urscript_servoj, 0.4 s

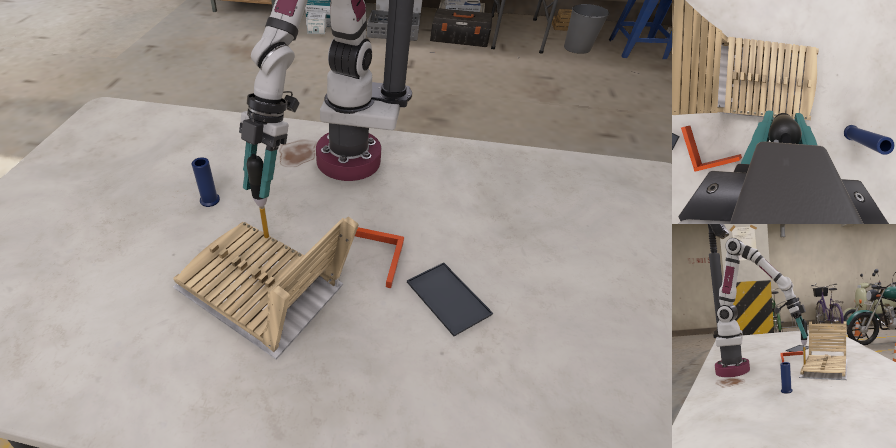R joints 16 7 128 -13 29 4, 351 -111 180, 31 -14 -94, -39 -92 1, 31. Camera 993 191 765, -69 -16 -70, -22 98 -1
servoj([0.2790, 0.1196, 2.2328, -0.2320, 0.5140, 0.0749])
rq_move(156)

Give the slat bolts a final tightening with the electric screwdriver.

servoj([0.2772, 0.1306, 2.2339, -0.2387, 0.5049, 0.1008])
rq_move(253)
